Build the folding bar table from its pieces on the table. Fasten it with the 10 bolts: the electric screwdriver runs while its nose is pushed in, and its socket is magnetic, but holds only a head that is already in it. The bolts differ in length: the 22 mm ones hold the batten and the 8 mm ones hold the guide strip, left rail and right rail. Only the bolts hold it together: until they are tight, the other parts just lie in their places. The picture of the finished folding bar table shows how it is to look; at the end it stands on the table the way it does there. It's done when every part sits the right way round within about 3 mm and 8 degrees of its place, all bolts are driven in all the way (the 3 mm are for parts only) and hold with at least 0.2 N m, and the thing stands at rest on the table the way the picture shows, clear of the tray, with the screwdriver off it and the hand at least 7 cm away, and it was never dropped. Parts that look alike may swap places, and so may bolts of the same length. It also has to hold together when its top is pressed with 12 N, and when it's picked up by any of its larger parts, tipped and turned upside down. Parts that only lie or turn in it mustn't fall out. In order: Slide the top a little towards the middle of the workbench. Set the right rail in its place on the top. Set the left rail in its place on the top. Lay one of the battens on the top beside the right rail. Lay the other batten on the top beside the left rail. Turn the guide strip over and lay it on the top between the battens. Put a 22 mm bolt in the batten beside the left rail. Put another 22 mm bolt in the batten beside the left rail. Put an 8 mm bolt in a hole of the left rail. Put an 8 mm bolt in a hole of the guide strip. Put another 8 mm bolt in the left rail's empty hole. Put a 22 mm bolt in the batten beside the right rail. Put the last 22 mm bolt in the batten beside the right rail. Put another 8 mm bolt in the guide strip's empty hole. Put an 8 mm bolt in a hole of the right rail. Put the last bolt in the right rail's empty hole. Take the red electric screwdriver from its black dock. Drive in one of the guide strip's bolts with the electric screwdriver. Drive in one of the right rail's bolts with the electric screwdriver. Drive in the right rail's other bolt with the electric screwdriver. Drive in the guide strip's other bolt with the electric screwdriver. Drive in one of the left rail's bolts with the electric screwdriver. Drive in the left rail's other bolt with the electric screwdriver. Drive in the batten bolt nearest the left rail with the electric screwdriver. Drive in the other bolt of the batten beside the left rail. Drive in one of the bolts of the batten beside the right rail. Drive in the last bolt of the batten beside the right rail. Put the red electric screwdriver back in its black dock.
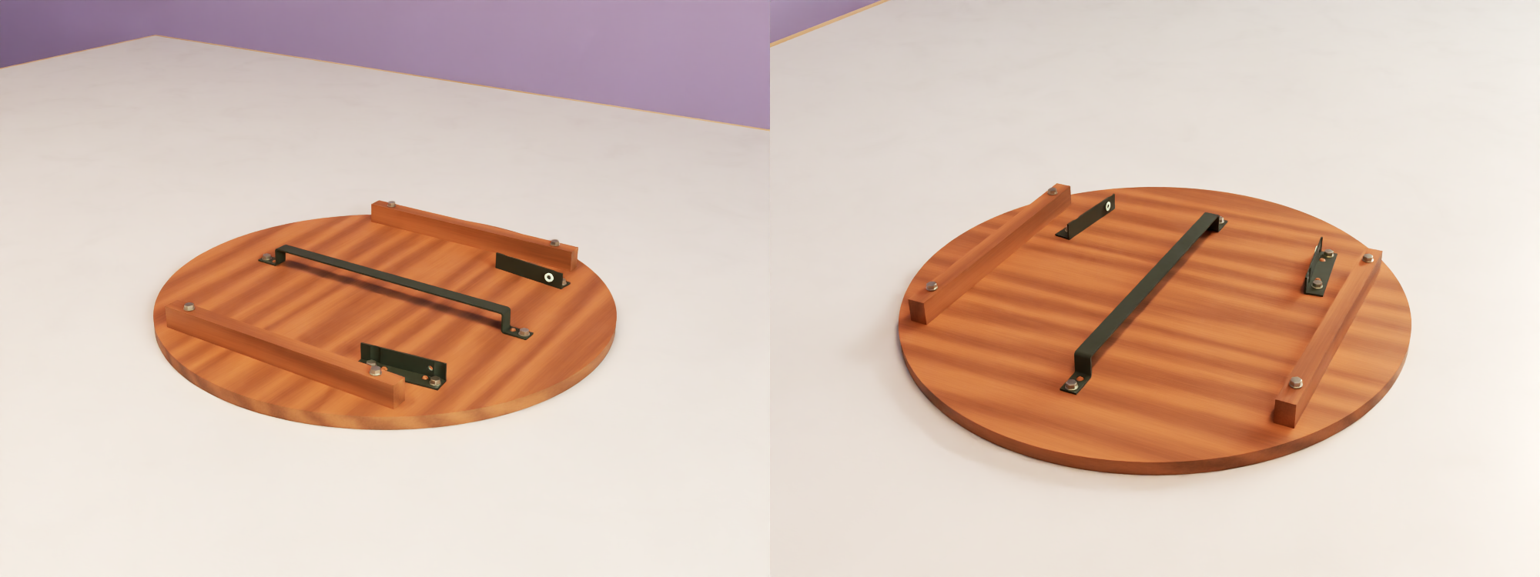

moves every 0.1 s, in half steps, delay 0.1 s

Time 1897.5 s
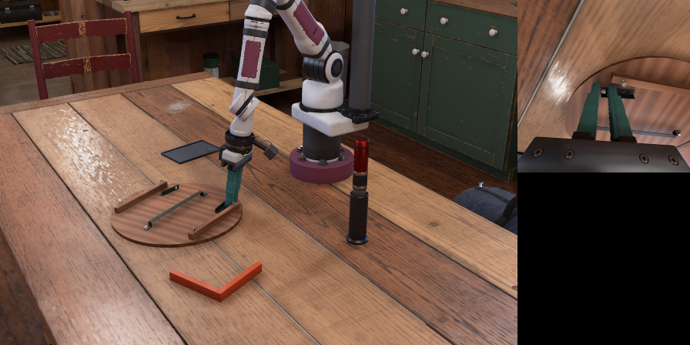C524 R481684609485599503454496411012

R498500500
R496482499
R493462503502498500513
R488458512504486501500
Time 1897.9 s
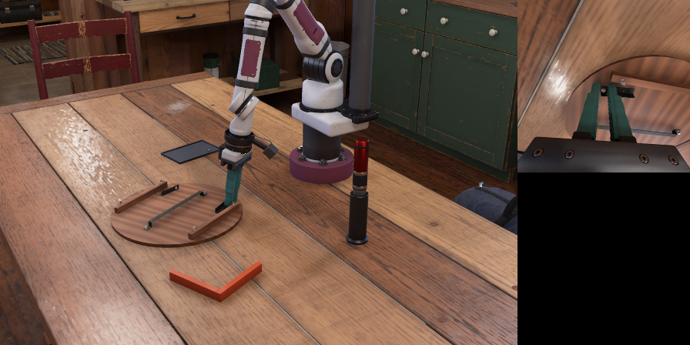C524 R480683609485599503454495411012

R478466522507474497500
R470480533509466496500
R464492540509462496500
R464498544509458496500
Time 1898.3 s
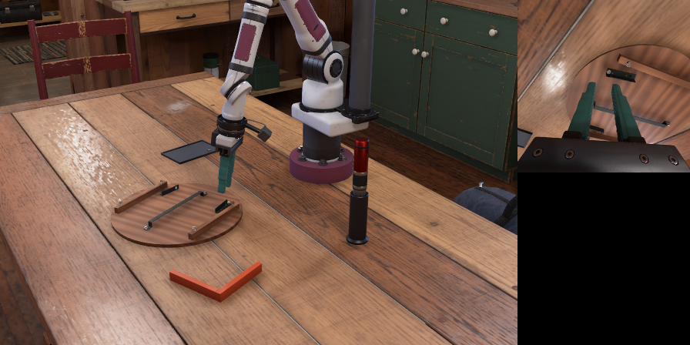C524 R476676614486599504471500404025

R465500548511454496500
R468500551511454496500
R470500552509454494500
R472500552509454494500
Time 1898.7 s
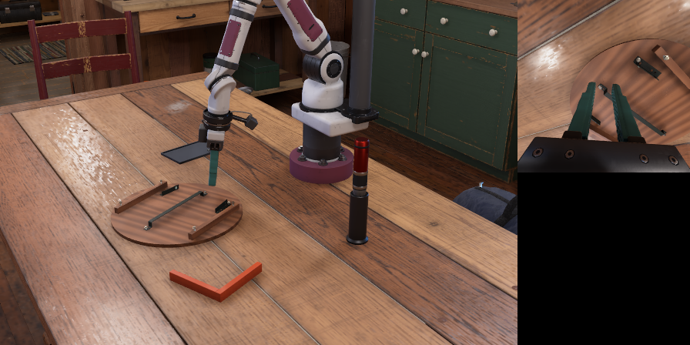C524 R469676624489599506504506400025

R472500554507454493500
R474502556507454493500
R475502557507456495500
R478502555507454495500
